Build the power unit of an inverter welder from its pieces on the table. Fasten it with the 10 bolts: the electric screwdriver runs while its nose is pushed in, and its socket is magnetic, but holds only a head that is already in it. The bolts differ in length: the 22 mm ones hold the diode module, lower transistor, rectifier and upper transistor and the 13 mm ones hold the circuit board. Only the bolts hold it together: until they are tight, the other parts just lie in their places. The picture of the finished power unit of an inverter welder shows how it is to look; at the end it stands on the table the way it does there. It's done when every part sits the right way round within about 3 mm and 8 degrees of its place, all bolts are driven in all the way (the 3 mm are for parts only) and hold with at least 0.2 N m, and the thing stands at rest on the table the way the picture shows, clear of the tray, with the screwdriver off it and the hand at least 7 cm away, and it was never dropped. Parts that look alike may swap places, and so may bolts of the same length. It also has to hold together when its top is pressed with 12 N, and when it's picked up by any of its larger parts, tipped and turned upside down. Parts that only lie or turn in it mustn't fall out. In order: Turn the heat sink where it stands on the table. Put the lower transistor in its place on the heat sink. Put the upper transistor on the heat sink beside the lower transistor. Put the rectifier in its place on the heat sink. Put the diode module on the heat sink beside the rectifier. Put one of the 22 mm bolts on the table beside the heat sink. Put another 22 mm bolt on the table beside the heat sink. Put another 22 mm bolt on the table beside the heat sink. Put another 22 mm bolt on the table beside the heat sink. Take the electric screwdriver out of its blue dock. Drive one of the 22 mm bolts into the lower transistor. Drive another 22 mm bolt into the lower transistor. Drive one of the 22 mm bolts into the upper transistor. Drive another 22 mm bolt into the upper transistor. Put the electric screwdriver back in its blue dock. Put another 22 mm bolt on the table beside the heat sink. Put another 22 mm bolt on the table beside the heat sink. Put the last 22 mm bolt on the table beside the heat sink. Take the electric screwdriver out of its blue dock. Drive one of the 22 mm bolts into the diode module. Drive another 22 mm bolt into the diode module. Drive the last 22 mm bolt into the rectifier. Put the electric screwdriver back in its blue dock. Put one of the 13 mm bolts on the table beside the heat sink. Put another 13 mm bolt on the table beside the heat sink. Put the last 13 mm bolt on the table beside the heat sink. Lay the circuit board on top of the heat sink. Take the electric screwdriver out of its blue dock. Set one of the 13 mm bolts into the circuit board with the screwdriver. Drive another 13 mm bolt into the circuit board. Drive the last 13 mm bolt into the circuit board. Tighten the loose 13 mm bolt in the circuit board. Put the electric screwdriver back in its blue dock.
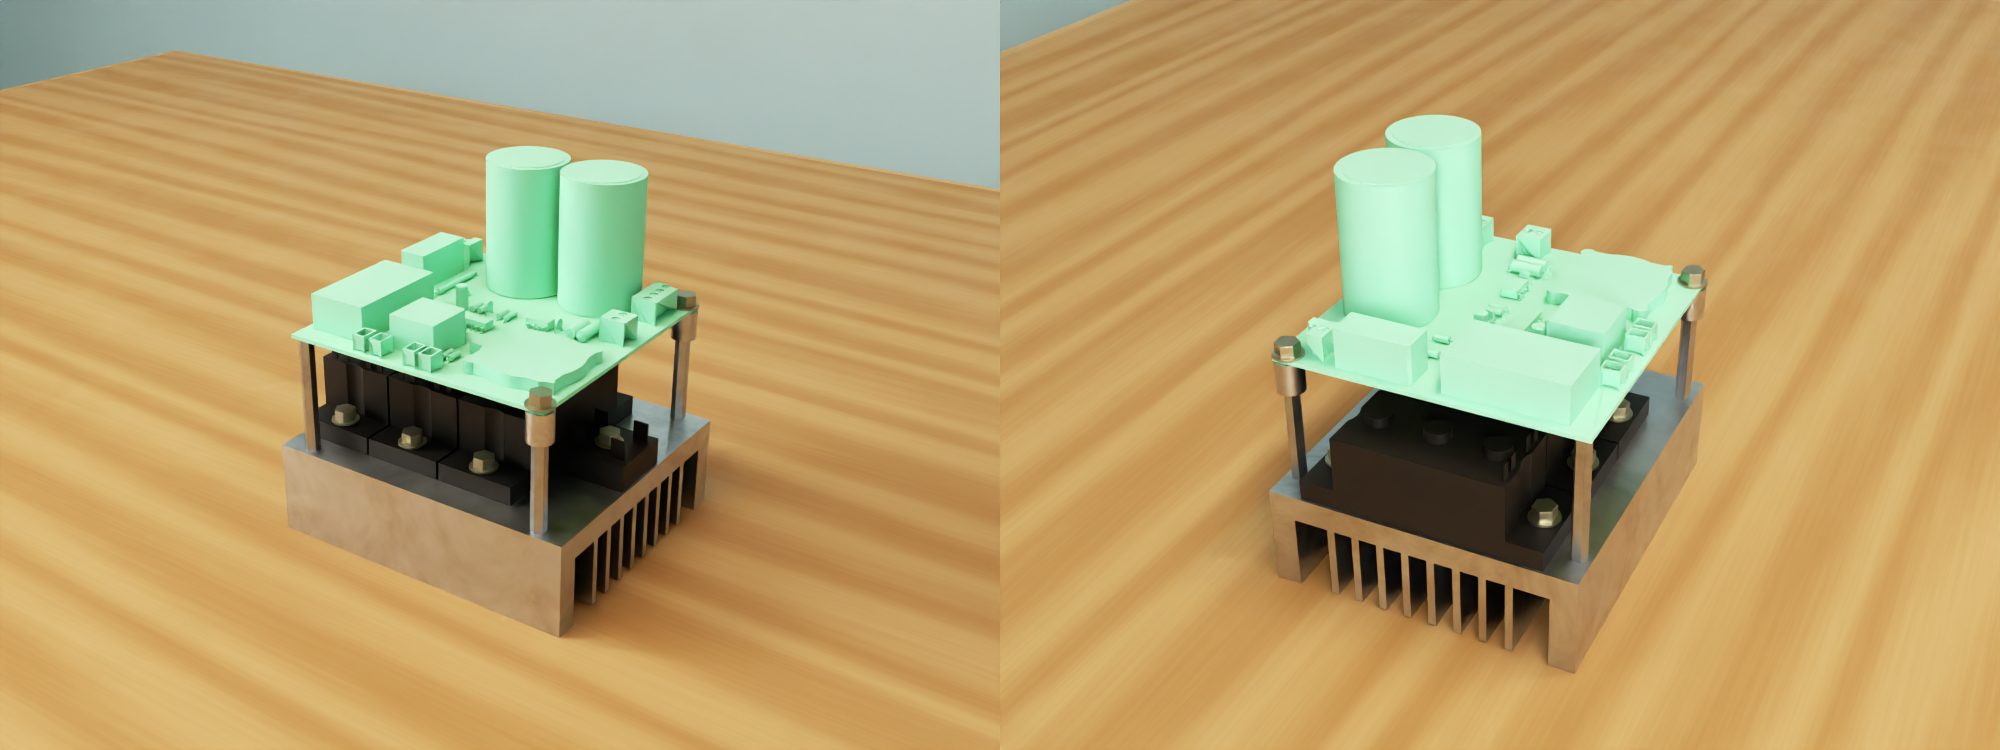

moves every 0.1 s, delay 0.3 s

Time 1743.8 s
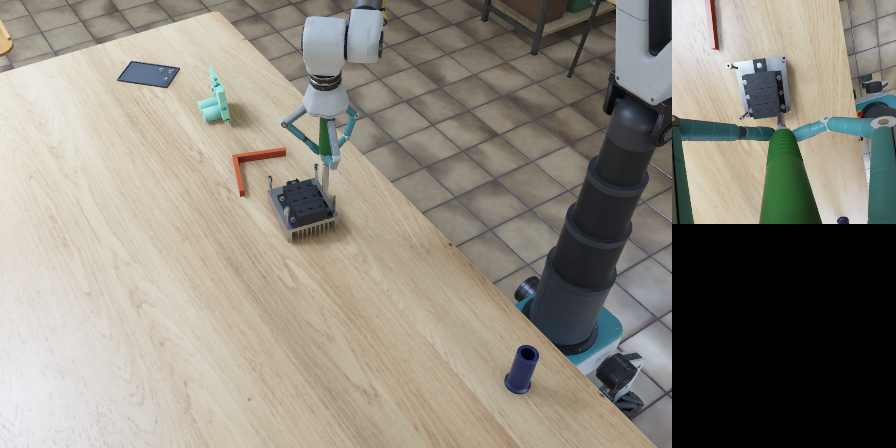C547 R499744516501600499596499472020t500483665i513509665m485507665e533651599

R545497451
R545498451i479487484
R546498451
R546498452
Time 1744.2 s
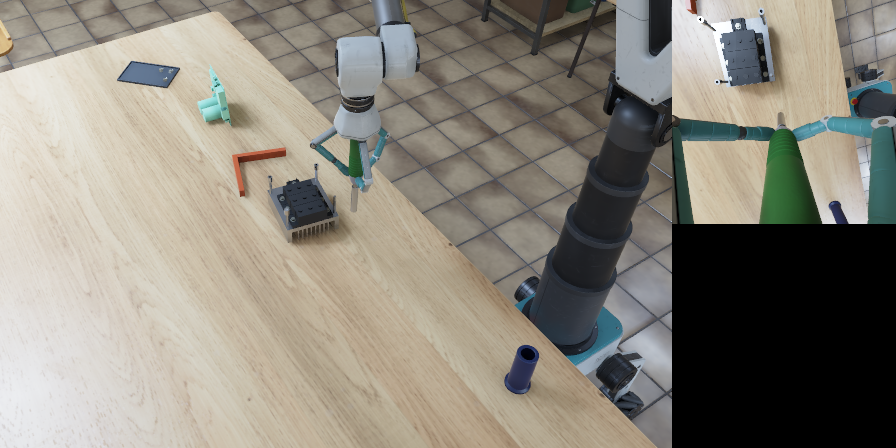C547 R513743500502600500596498472020t500483665i513509665m485507665e529655588

R547497452i478486483e495509455
R547497452
R547497452m518491489
R546497451i479487484
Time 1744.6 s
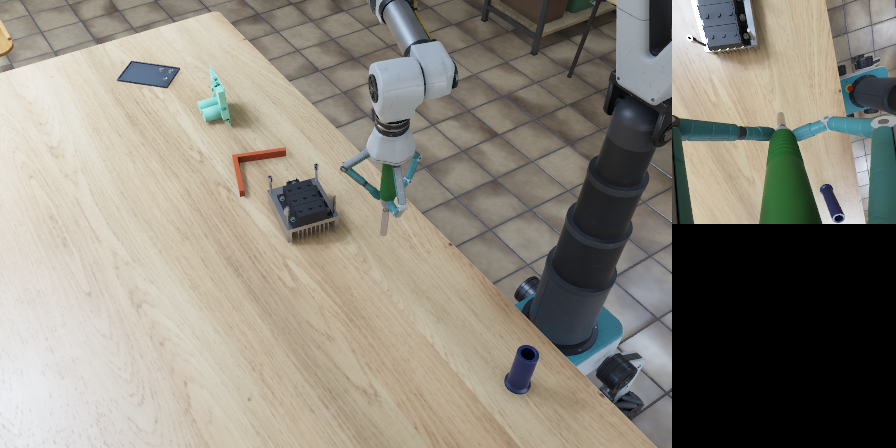C547 R528743483502600500596498472020t500483665i513509665m485507665e526658574

R546498451
R546498451t500515492
R546497451i478486483m518492489
R545497452e512505446
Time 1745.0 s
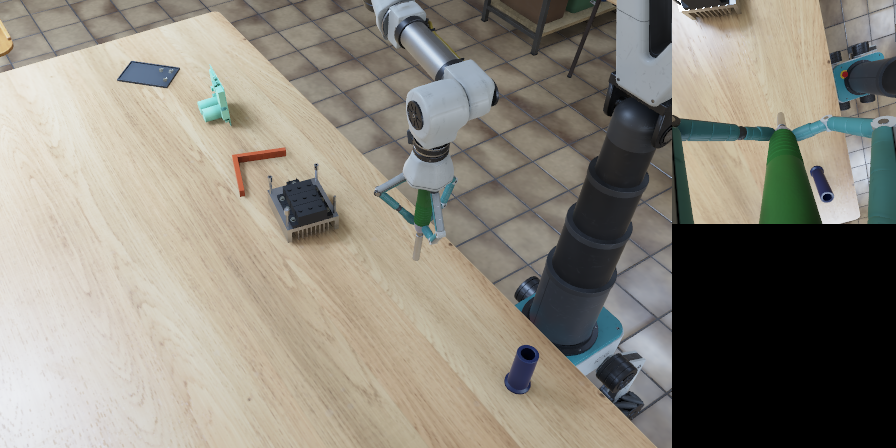C547 R543743467502600500596498472020t500483665i513509665m485507665e526661557

R545497452i479487484
R546497452
R546497452499500499500
R546497452
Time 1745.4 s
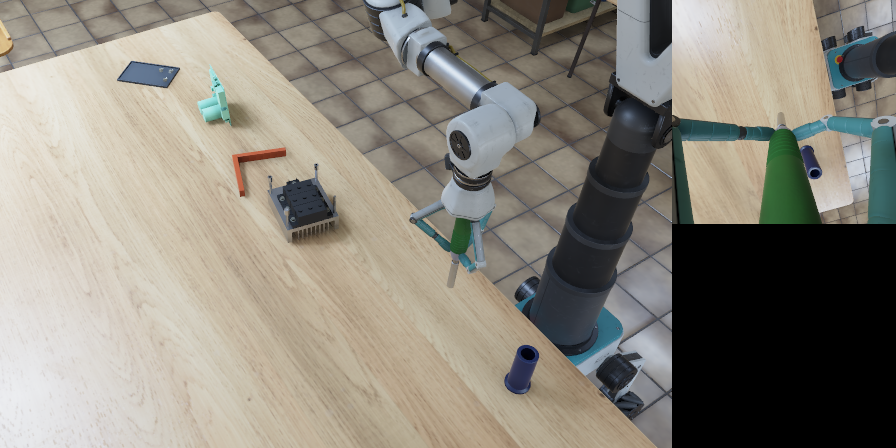C547 R557743451502600500596498472020t500483665i514508665m485508665e529665538

R545497453
R543497455
R538497461
R532498468i479486484
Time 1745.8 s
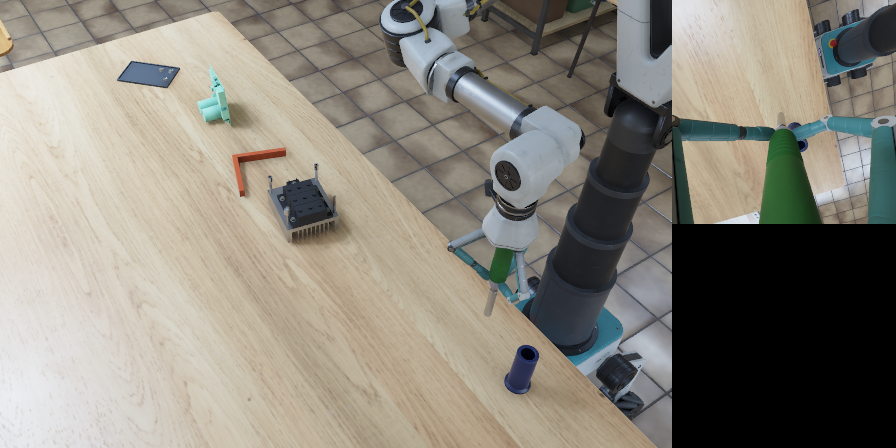C547 R572743434503600500596497472020t500483665i514508665m486508665e535666519

R524498477
R516498485
R509498492i479487484
hold
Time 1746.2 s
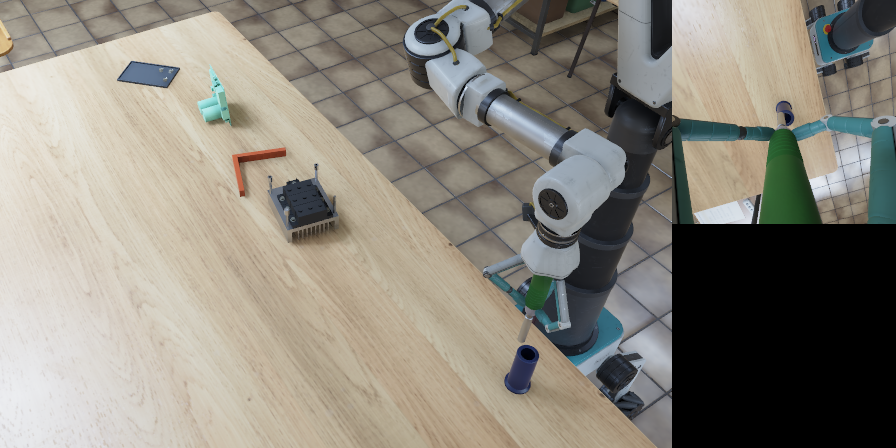C547 R584742421503600500596497472020t500483665i514508665m486508665e544667504

hold
hold
hold
hold
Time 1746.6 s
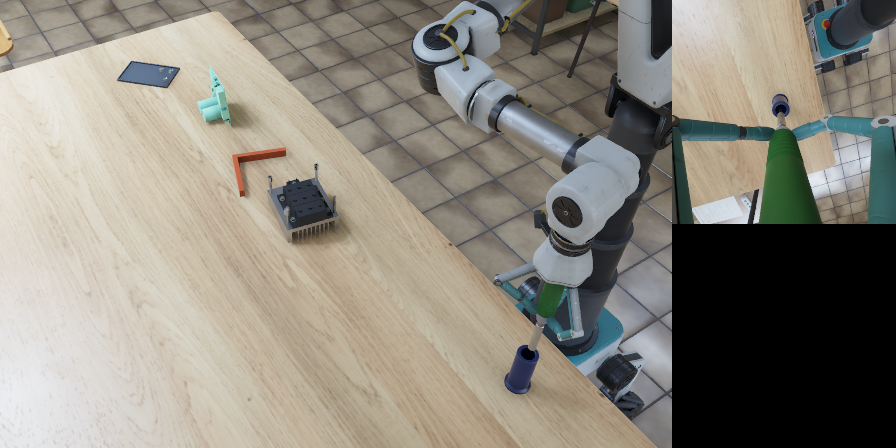C547 R587742418503600499596497472020t500483665i514508665m486508665e547667500

hold
Rm518492489
Ri479486483
hold
Ri479487484
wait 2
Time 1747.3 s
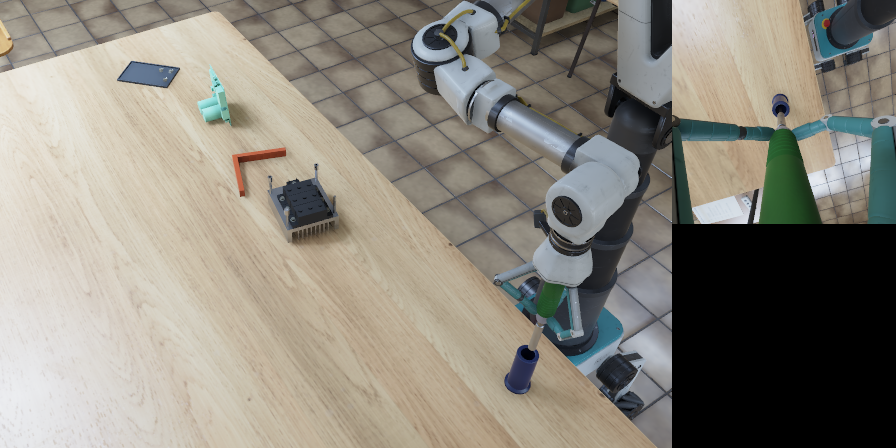C547 R587742418503600499596497472020t500483665i514508665m486508665e547667500

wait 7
Rt500514493
hold
hold
hold
hold
Rm518493489
hold
hold
Ri480487484
hold
Ri479487484m517492489
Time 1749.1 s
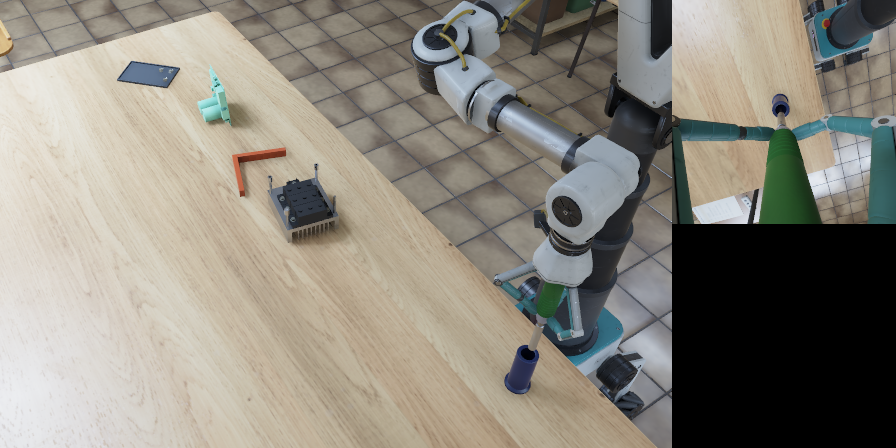C547 R587742418503600499596497472020t500483665i514508665m486508665e547667500

hold
hold
hold
hold
hold
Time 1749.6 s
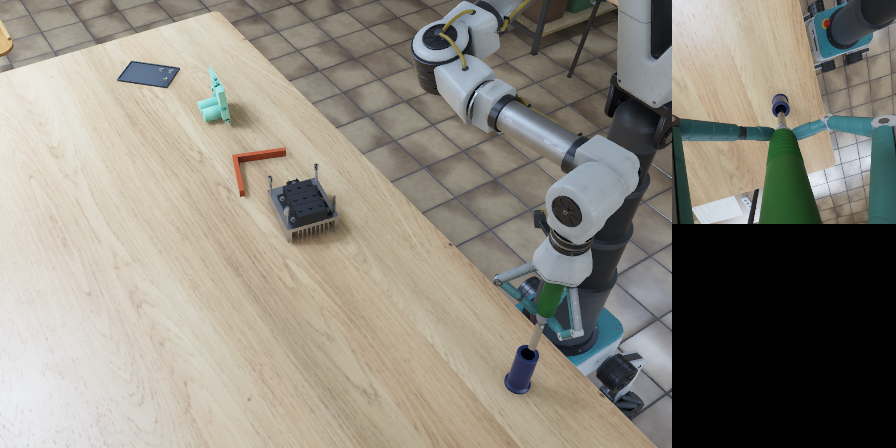C547 R587742418503600499596497472020t500483665i514508665m486508665e547667500

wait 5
R501500500501500500500
R501504500
R502510501501500501500
R502518502501500501500
R502525502t500513493i478488483e506509499
R501532501
R501536500
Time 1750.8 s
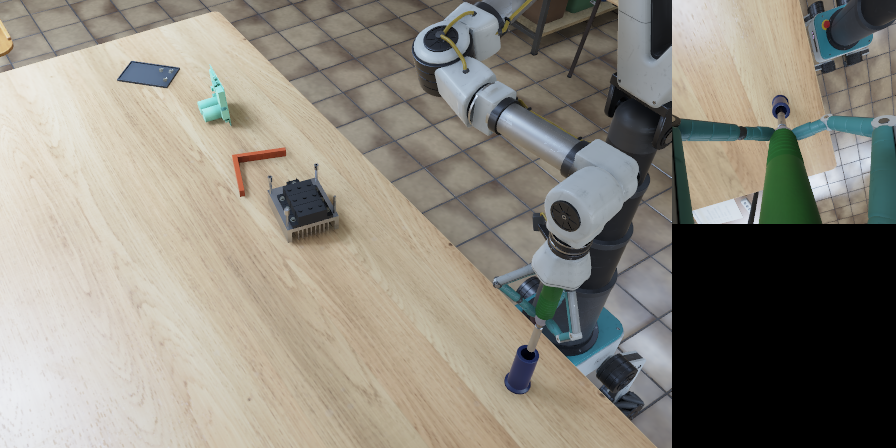C547 R587745418502600500596498472020t500483665i514508665m486508665e548668500

R502540500
R502539500i477487483
R502536500500500500500
R502529500
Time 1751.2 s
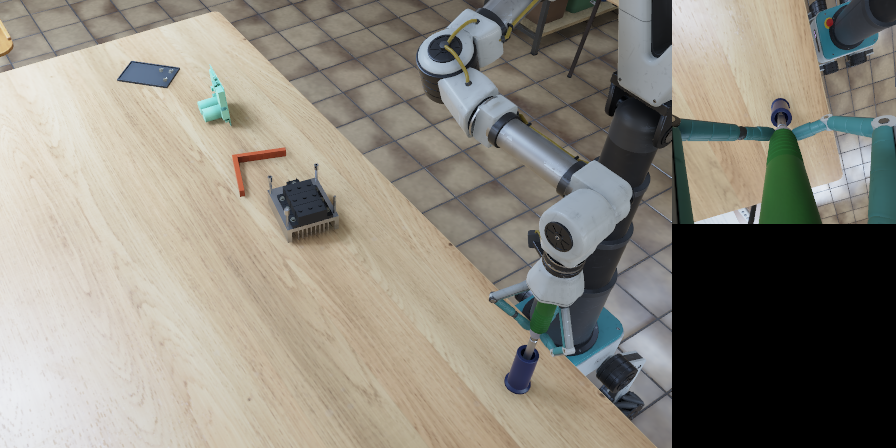C547 R587756419502600501596498471020t500483665i514508665m486508665e550672500

R501521500i478488483
R501514500
R501508500
R502505500
